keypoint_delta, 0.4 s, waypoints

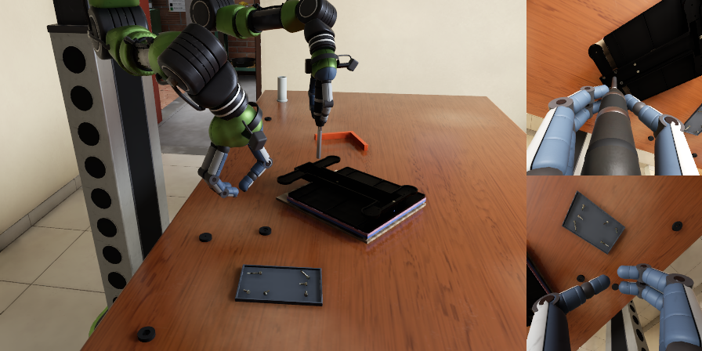R -50 339 657, -3 100 -4, -83 -5 -56, 9, tips 0 -14 130, 12 13 131, -12 13 131. L 136 318 1023, 0 100 1, 16 1 -99, 20, tips 0 20 145, 12 -16 146, -12 -18 146. Base. Camera 511, -1 42 91, 100 2 0

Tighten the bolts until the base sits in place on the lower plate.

R500500500504501501497500496t500502500i500499500m500499500 L499499500500500514504500486t500468483i500522490m500525488 B500500500
